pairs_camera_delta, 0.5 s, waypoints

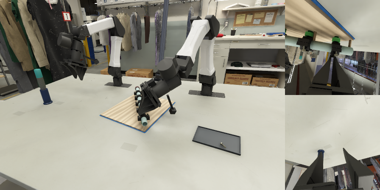R -372 -102 895, -22 97 8, 77 22 -59, 61. L -7 70 622, -85 52 9, 14 38 -91, 8. Camera 381, -4 -91 -41

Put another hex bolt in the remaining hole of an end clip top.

R: position x=+0 y=+1 z=-1 rotation rx=+0.1 ry=-0.1 rz=+0.0 | L: position x=+0 y=+2 z=+1 rotation rx=+0.0 ry=+0.1 rz=-0.6 grip=+15
